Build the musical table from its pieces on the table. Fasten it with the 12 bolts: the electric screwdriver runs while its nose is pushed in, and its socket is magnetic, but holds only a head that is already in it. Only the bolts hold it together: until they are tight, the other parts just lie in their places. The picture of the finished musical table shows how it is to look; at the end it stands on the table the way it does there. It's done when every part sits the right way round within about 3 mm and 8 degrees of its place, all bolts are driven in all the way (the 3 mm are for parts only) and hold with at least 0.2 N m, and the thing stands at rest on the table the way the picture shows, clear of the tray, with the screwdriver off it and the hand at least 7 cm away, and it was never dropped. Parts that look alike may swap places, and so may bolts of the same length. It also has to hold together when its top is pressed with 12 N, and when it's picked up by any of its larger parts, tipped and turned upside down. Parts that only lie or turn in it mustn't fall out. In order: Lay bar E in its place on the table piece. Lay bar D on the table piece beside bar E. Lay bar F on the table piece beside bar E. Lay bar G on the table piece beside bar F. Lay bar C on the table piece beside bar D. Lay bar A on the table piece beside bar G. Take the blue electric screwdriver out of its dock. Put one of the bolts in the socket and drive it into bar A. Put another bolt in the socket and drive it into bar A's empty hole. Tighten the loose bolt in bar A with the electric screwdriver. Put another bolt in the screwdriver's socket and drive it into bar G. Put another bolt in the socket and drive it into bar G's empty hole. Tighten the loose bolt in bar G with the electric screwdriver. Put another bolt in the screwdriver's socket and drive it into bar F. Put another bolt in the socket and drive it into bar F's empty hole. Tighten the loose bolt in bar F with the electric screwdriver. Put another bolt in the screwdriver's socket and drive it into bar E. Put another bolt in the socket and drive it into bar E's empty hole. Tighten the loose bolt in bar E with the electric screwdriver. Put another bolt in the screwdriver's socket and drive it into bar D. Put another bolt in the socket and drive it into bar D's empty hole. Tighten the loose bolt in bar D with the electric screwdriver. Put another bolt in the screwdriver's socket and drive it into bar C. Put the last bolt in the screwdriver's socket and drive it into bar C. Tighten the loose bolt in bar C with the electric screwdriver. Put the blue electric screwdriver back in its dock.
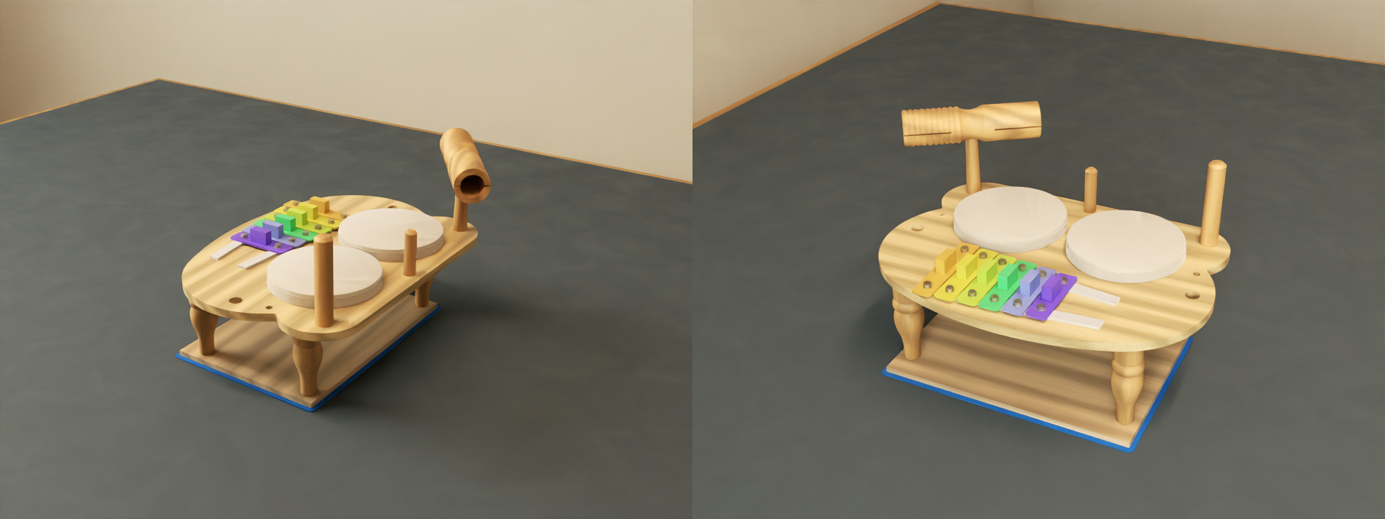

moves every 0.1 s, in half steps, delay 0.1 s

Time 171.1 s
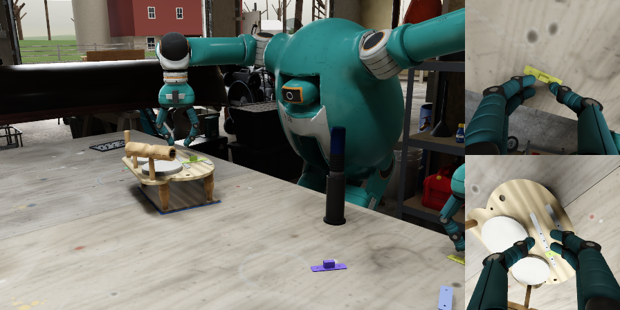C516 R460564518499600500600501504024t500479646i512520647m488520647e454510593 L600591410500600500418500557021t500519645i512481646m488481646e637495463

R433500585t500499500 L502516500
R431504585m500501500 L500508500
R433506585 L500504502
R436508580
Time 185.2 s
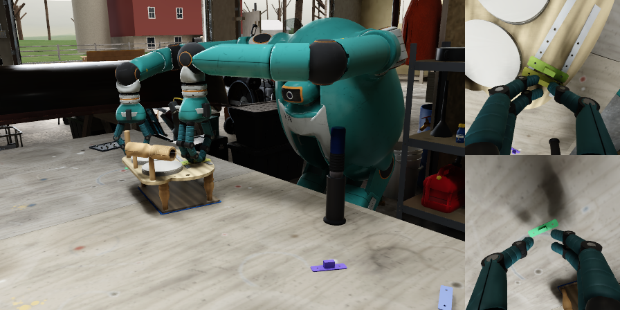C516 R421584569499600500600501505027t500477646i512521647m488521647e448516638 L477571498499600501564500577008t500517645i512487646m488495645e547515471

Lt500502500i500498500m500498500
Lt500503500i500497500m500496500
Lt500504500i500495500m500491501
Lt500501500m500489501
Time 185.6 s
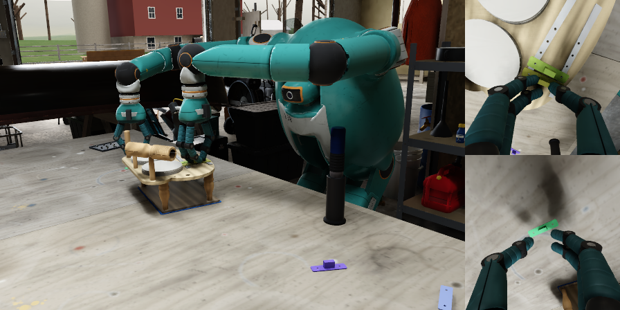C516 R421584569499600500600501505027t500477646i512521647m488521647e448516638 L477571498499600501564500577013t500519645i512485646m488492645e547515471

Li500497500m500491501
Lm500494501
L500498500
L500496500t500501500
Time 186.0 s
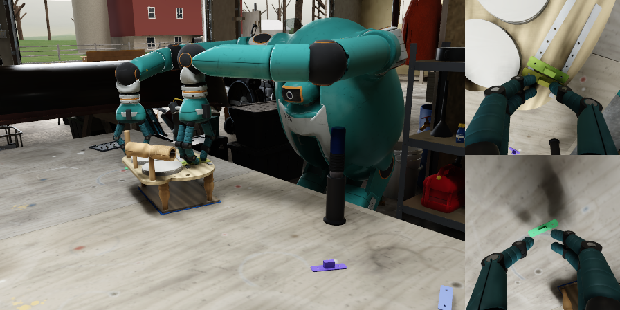C516 R421584569499600500600501505027t500477646i512521647m488521647e448516638 L477571498500600501564500577020t500520645i512482646m488482646e547515471

L502488500
L502478500m500499500
L500474500
L500474500
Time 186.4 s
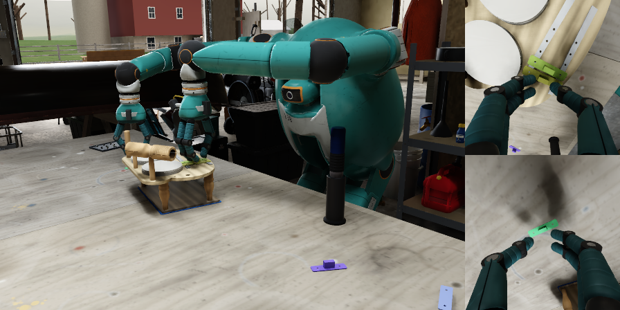C516 R421584569499600500600501505027t500477646i512521647m488521647e448516638 L477568498499600501564500577022t500520645i512482646m488481647e547513471

L500480502
L498486502
hold
hold
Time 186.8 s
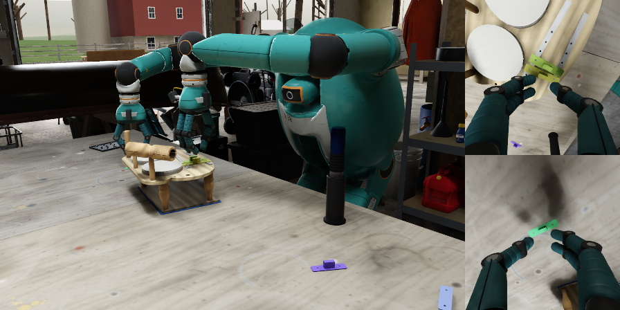C516 R421584569499600500600501505027t500477646i512521647m488521647e448516638 L477564498499600500564500577022t500520645i512482646m488481647e547512471

hold
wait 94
R500504500
R502510498
R502520498t500501500m500499500
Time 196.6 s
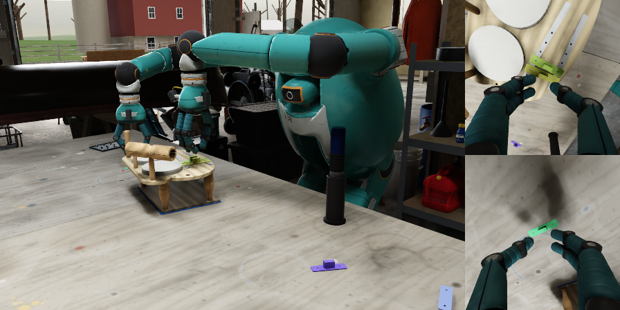C516 R421584569499600500600501505027t500477646i512521647m488521647e448516638 L477564498499600501564500577022t500520645i512482646m488481647e547512471

R504530497
R504534497502500498500
R502532498i500500499
R500524498
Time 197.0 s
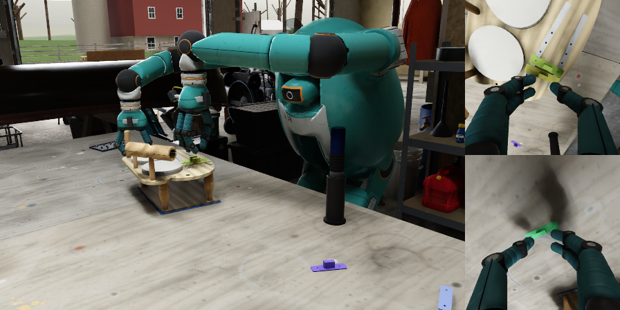C516 R421591568500600501600500505025t500478646i512521647m488521647e448520636 L477564498500600501564500577022t500520645i512482646m488481647e547512471

R500518500
R502510500
R502504500
hold
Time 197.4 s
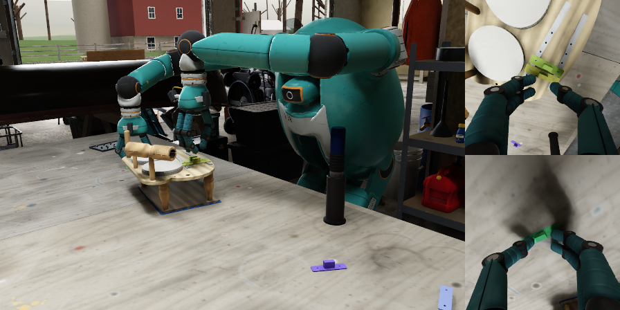C516 R421594568500600501600500505025t500478646i512521646m488521647e448521636 L477564498500600501564500577022t500520645i512482646m488481647e547512471

hold
Rt500506500i500496500m500495500
hold
Rt500506500i500496500m500495500
Rt500501499i500496500m500495500
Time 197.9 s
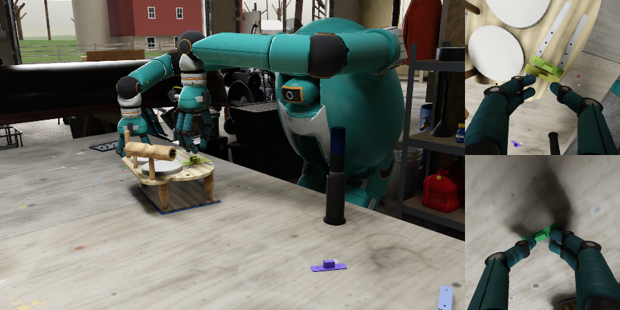C516 R422594568500600500600500505016t500484646i512517646m488516647e448521636 L477564498500600501564500577022t500520645i512482646m488481647e547512471

Ri500496500m500495500
Rt500499500i500496500m500495500
Ri500495500m500495500
Ri500501500m500495500
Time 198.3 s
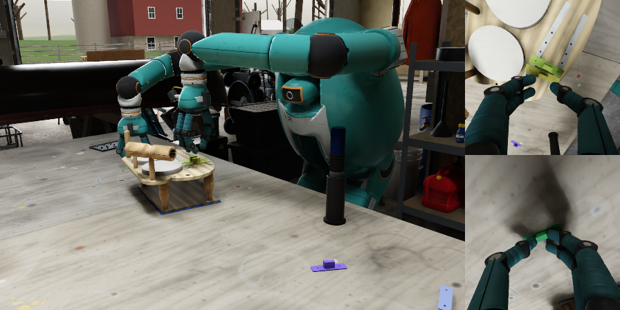C516 R422594568500600500600500505013t500483646i512514647m488511647e448521636 L477564498500600501564500577022t500520645i512482646m488481647e547512471

Ri500501500m500495500
Rm500495500
Rt500504499i500496499m500499499
Rt500506498i500494499m500498498
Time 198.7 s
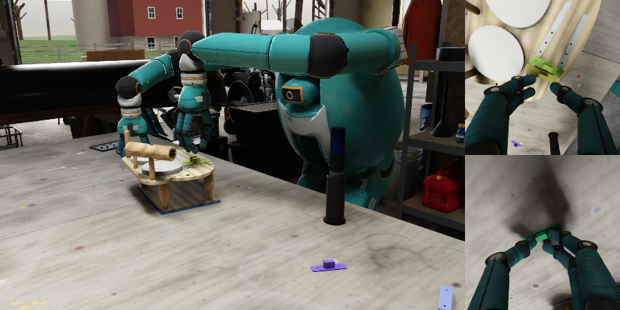C516 R422594568500600500600500505010t500483646i512515647m488506647e448521636 L477564498500600501564500577022t500520645i512482646m488481647e547512471

Rt500506498
hold
Ri500495498
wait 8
R500498498 L502498500
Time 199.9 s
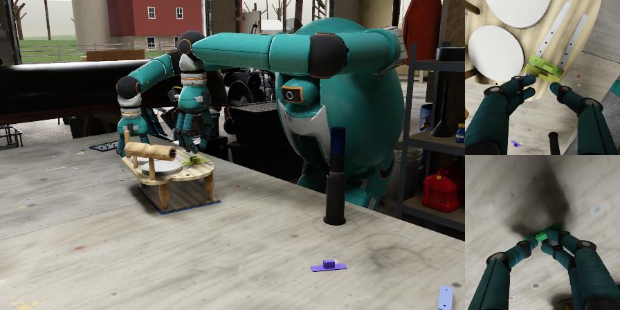C516 R422594568500600501600500505007t500485645i512514647m488505645e448521636 L477564498500600501564500577022t500520645i512482646m488481647e547512471

R500490498500496500500 L509498496
R501478496500488500500 L521498492
R504456491498470500500 L534498485
R511442482500450500500 L543496481
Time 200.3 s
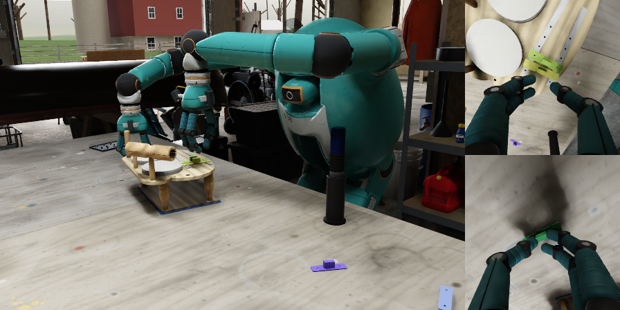C516 R422587567500600500598500522007t500485645i512514647m488505645e448519636 L482563495499600500564500577022t500520645i512482646m488481647e551511468

R524440467500428500500 L551494478
R540444455500412500500e497474472 L555494477
R548444454500408500500i500494498 L555496479
R550444451500408500500 L551496482
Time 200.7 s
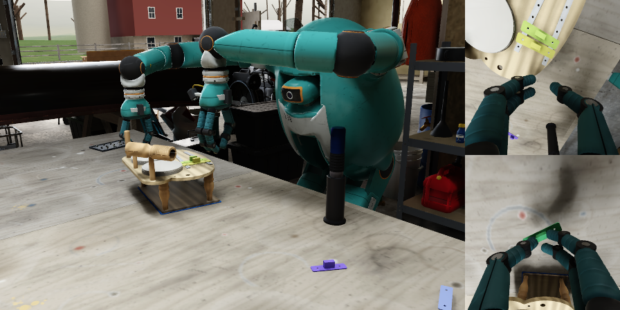C516 R429576558500600500571500571007t500485645i512514647m488505645e447513631 L493562491499600500564500577022t500520645i512482646m488481647e561511461

R547446448500406500500 L553494481
R546452444500406500500 L555492481
R551466439500408498500 L557492479
R556478434500408498500t500504499 L557492479e555484481
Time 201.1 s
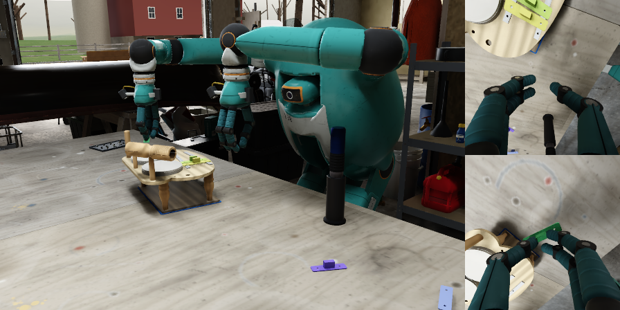C516 R440566546500600500508500600007t500485645i512514647m488505645e447511620 L505561487499600500564500577022t500520645i512482646m488481647e573509456

R556488432500406500500e508494435 L553496479
R556494434500406500500 L551496480
R556496432498408500500 L553496479
R558502431498408500500 L555498479
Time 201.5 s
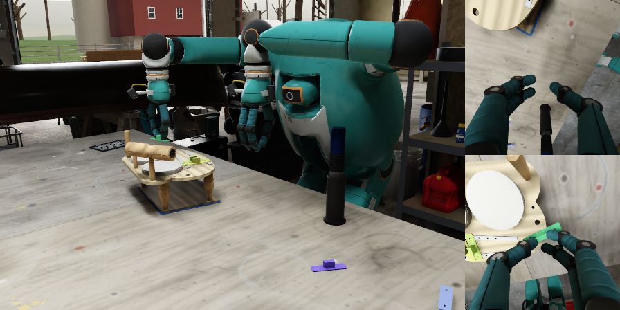C516 R454564529500600500434500575007t500485645i512514647m488505645e450510606 L518560482499600500564500577022t500520645i512482646m488481647e586507453

R560500431498406500500 L553496477
R558500433500408500500 L551494478
R555502436500410500500 L551496480
R548504442498418500500 L547498482
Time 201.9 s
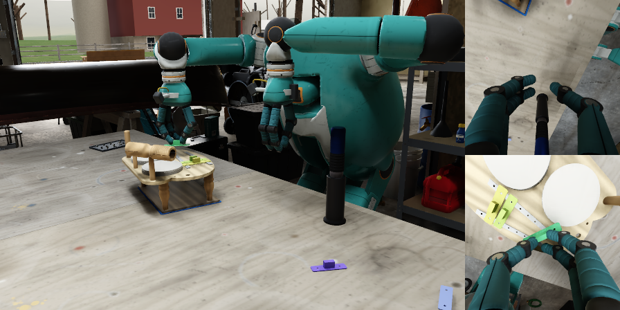C516 R465564516500600500403500524007t500485645i512514647m488505645e455511590 L528559477499600500564500577022t500520645i512482646m488481647e599504452

R536512456498438500500 L534498487
R523518473500462500500 L519498492
R510516488500482500500 L507498496
R502510498
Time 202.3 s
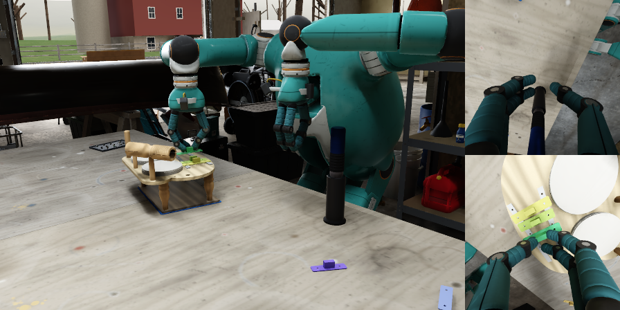C516 R471567509499600500400499491007t500485645i512514647m488505645e459512583 L533558475499600500564500577022t500520645i512482646m488481647e605503452

R500506500
hold
hold
hold
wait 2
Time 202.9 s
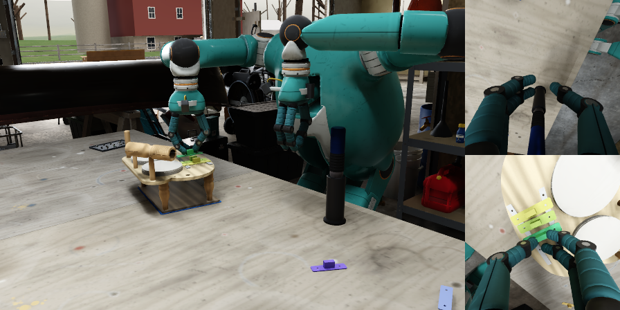C516 R471568509500600500400500491007t500485645i512514647m488505645e459513583 L533558475499600500564500577022t500520645i512482646m488481647e605503452

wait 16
Rt500503499
hold
hold
hold
hold
hold
hold
R502504500500502500500
R502508498500506500500
R504510497500506500500
R502508498500504500500
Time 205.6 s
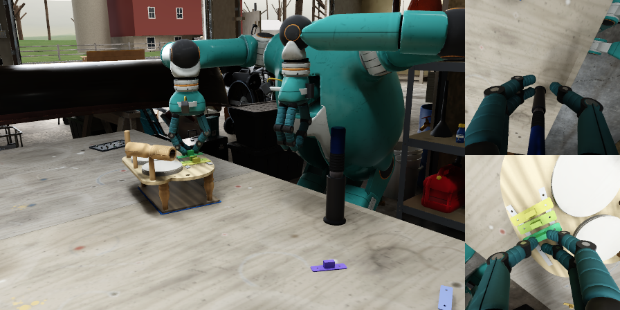C516 R471569509500600500400500494007t500485646i512514647m488505645e459513583 L533558475499600500564500577022t500520645i512482646m488481647e605503452

R502506500
R500504500
R500502500
hold
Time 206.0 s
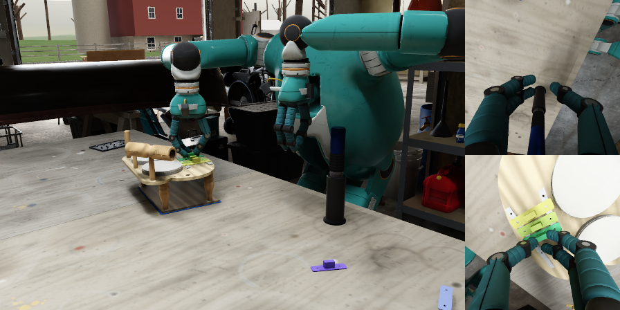C516 R471570509500600500400500495007t500485646i512514647m488505645e460514583 L533558475499600500564500577022t500520645i512482646m488481647e605503452

hold
hold
hold
hold
R500500500
hold
hold
hold
hold
hold
hold
hold
hold
hold
hold
hold
Ri500493498
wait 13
R500502498i500494498
R500504498t500502499i500497499
R502504500t500499500i500501500
Rt500498500i500502500m500502500
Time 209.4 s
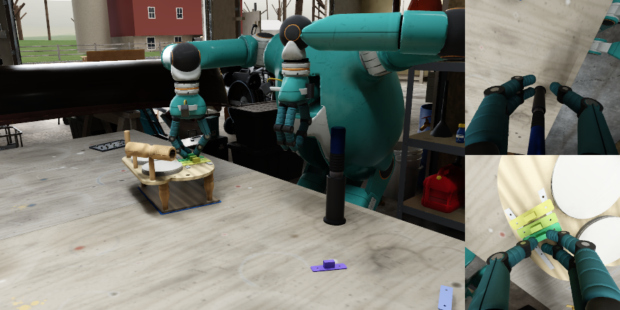C516 R471571509500600500400500495008t500484646i512513647m488505645e460514583 L533558475499600500564500577022t500520645i512482646m488481647e605503452

Rt500497500i500503500m500504500
Rt500495500i500505500m500512501
Rt500497500m500512501
Rt500499500
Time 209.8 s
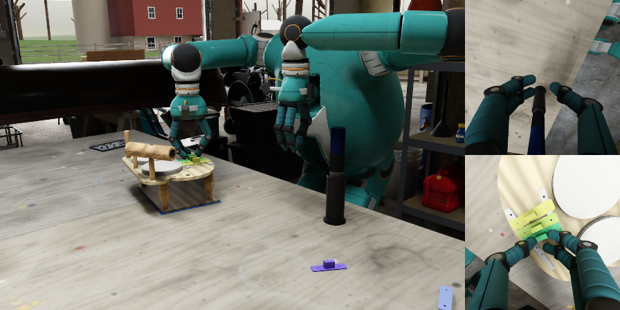C516 R472571509500600500400500495017t500480646i512517647m488511645e460514583 L533558475499600500564500577022t500520645i512482646m488481647e605503452

Rm500505501
R500498500
R500496500
R500490500
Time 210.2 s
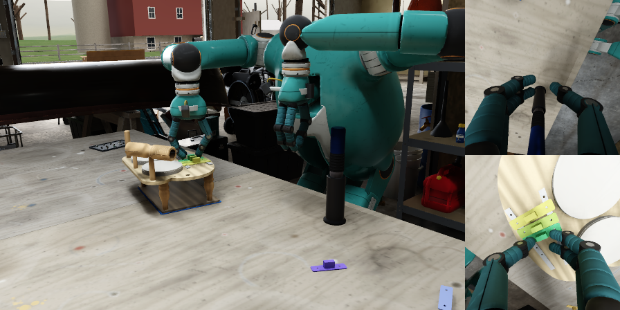C516 R472571509500600500400500495022t500480646i512519647m488518646e460514583 L533558475499600500564500577022t500520645i512482646m488481647e605503452

R500480500m500501500
R500474500
R500472500
R500476500
